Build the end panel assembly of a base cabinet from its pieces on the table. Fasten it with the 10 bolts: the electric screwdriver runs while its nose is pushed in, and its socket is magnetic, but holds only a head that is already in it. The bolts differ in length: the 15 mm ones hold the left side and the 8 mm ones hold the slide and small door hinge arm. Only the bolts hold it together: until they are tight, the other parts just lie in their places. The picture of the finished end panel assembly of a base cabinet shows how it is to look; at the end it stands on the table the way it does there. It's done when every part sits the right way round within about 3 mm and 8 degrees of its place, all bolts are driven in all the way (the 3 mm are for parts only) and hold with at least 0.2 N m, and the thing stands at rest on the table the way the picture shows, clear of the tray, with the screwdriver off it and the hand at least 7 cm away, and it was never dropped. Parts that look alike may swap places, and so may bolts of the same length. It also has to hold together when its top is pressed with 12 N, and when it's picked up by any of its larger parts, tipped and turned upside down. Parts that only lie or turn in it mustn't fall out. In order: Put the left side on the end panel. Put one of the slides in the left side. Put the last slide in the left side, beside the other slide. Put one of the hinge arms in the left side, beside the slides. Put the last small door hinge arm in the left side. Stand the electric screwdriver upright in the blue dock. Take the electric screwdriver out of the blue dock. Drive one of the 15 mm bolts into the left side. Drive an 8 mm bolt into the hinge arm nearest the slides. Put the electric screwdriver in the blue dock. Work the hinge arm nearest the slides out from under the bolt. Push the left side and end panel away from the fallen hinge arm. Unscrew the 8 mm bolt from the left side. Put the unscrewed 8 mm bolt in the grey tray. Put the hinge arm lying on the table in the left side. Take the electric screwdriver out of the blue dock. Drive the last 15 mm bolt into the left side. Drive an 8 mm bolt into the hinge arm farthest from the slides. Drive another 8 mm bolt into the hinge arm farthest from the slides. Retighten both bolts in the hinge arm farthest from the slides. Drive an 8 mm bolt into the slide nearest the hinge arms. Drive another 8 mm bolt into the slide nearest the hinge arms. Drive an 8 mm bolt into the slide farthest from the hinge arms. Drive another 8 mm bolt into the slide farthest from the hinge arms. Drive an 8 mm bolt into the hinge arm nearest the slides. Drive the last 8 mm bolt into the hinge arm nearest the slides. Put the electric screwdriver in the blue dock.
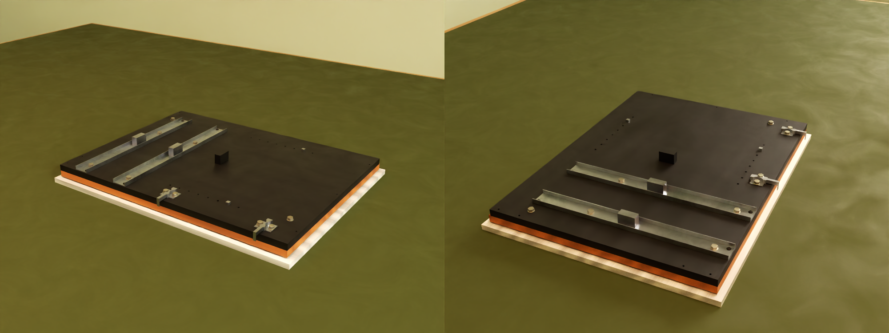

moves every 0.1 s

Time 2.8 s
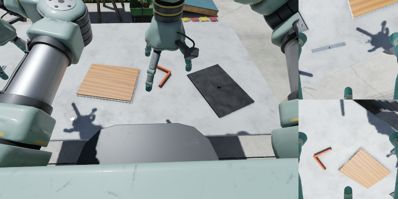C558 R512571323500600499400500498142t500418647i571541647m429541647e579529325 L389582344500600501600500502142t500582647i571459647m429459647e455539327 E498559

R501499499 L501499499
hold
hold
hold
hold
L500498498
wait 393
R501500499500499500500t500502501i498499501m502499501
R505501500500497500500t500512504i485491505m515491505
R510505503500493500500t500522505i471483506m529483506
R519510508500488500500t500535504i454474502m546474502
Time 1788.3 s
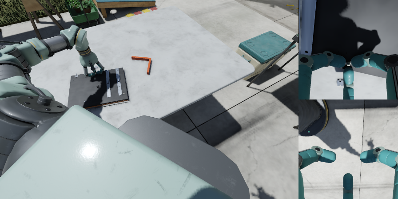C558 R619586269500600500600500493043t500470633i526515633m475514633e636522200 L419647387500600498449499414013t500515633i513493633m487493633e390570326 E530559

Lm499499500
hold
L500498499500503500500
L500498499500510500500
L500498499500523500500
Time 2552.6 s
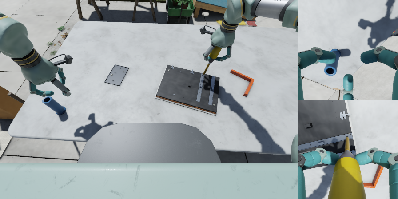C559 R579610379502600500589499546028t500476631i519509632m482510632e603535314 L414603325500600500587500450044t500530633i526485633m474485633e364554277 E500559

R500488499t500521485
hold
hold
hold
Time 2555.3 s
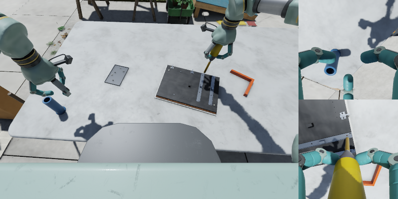C559 R579608379501600500589499546028t500476631i519509632m482509632e603533314 L414603325500600500587500450044t500530633i526485633m474485633e364554277 E500559

hold
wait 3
Ri474484476m522487482
hold
hold
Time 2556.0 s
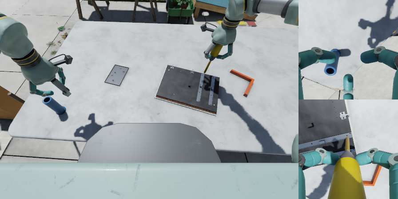C559 R579608379501600500589499546028t500476631i519510632m481509632e603533314 L414603325500600500587500450044t500530633i526485633m474485633e364554277 E500559

hold
hold
Rt500522484
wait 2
Ri475483476
Rt500521485
hold
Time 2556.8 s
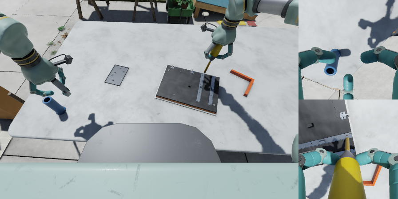C559 R579608379501600500589499546028t500476631i519510632m481509632e603533314 L414603325500600500587500450044t500530633i526485633m474485633e364554277 E500559

hold
R500500498
R500502499
R500504499
R500505499500500501500
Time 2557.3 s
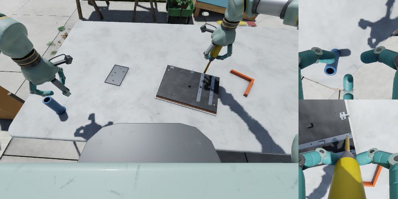C559 R579609379501600500589499546028t500476631i519510632m481509632e603534314 L414603325500600500587500450044t500530633i526485633m474485633e364554277 E500559

R500505498
R500505498
R501504498
R500503498
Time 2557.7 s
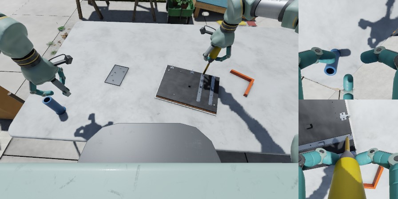C559 R579611379501600500589499546028t500476631i519510632m481509632e603535314 L414603325500600500587500450044t500530633i526485633m474485633e364554277 E500559

R500502498
R500501498
hold
R500498498
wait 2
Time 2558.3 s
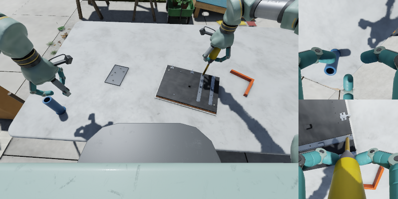C559 R579612379501600500589499546028t500476631i519510632m482509632e603536314 L414603325500600500587500450044t500530633i526485633m474485633e364554277 E500559

hold
hold
Rm522488483
hold
hold
hold
R501498499
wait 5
R500497498
hold
hold
R501498499
hold
hold
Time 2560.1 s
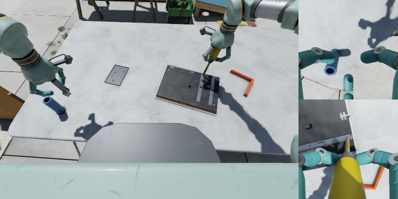C559 R579612379501600500589499546028t500476631i519510632m482510632e603536314 L414603325500600500587500450044t500530633i526485633m474485633e364554277 E500559

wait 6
Rt500522484
hold
R500499498
Rt500521485
R499500498
R500498499
hold
hold
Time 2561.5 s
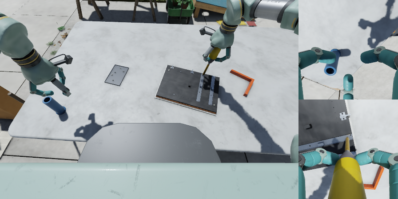C559 R579612379501600500589499546028t500476631i519510632m482510632e603536314 L414603325500600500587500450044t500530633i526485633m474485633e364554277 E500559

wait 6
R500498498
hold
R500498497
hold
hold
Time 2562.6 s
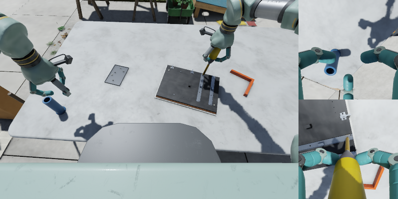C559 R579612379501600500589499546028t500476631i519510632m482510632e603536314 L414603325500600500587500450044t500530633i526485633m474485633e364554277 E500559

R501498499
hold
R501498500
hold
R500498501
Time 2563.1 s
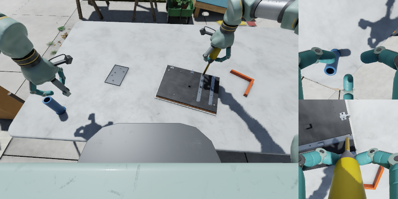C559 R579612379501600500589499546028t500476631i519510632m482510632e603536314 L414603325500600500587500450044t500530633i526485633m474485633e364554277 E500559

R499498500
R498498499
R499498497
R500498496
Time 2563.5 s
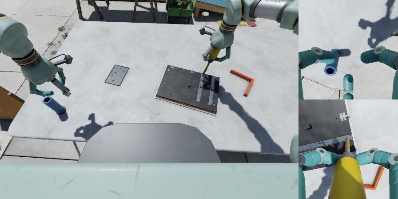C559 R579612379501600500589499546028t500476631i519510632m482510632e603536314 L414603325500600500587500450044t500530633i526485633m474485633e364554277 E500559

hold
R502497497
R502497498
R501498499
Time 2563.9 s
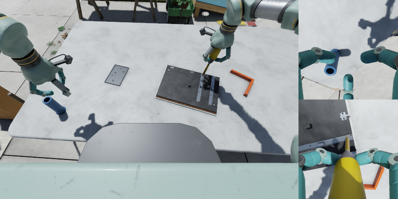C559 R579612379501600500589499546028t500476631i519510632m482510632e604536314 L414603325500600500587500450044t500530633i526485633m474485633e364554277 E500559

R500498500
hold
hold
hold
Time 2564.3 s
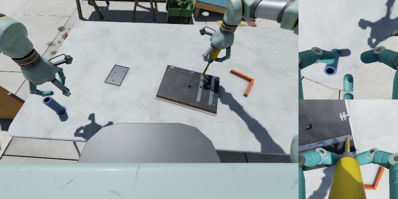C559 R579612379501600500589499546028t500476631i519510632m482510632e603536314 L414603325500600500587500450044t500530633i526485633m474485633e364554277 E500559

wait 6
R501498498
R501498497
hold
hold
hold
